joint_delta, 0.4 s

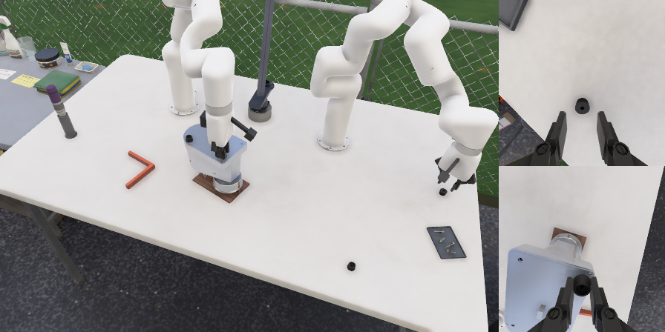R joints 79 24 -46 93 18 71 -60, 483 40 233, 0 0 -100, 100 0 0, 21. L joints -22 15 -48 134 18 37 -114, 206 743 68, 0 0 -100, -50 -87 0, 40. Camera 1255 409 1010, -66 -24 -71, -34 94 0

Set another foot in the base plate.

R500501504515502483499479
